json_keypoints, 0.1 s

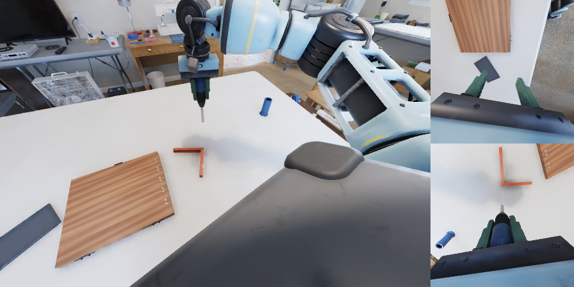R 584 -260 993, 0 0 -100, 42 91 1, 32. L 411 311 1006, 21 0 -98, -88 43 -19, 62. Base. Head -35 50. Camera 190 -44 1268, 53 -37 -77, -57 -82 0
{"right": {"points": [583.7, -260.4, 1113.3, 573.3, -283.3, 993.1, 595.0, -236.3, 993.4]}, "left": {"points": [386.3, 311.2, 1122.9, 375.2, 328.5, 997.8, 447.6, 293.6, 1013.3]}, "base": [0.0, 0.0, 0.000], "head": [-0.610, 0.874]}

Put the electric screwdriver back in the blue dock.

{"right": {"points": [582.6, -310.7, 1114.3, 577.1, -319.5, 994.3, 587.9, -302.7, 994.3]}, "left": {"points": [386.2, 311.3, 1122.7, 374.9, 328.7, 997.7, 447.4, 293.8, 1013.1]}, "base": [0.0, -0.1, 0.000], "head": [-0.609, 0.874]}
